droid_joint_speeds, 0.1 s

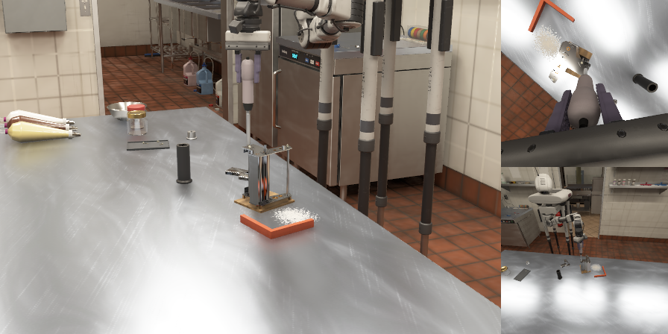R joints -84 105 84 71 81 97 132, 661 457 337, 4 7 -100, 86 -50 0, 35. Torso joints 668. Base. Camera 1283 2102 648, -34 -89 -30, -93 36 -1

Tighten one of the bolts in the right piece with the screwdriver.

[0.00, 0.00, 0.00, 0.00, 0.00, 0.00, 0.00, 1.00, 0.000, 0.000, 0.000, 0.00]
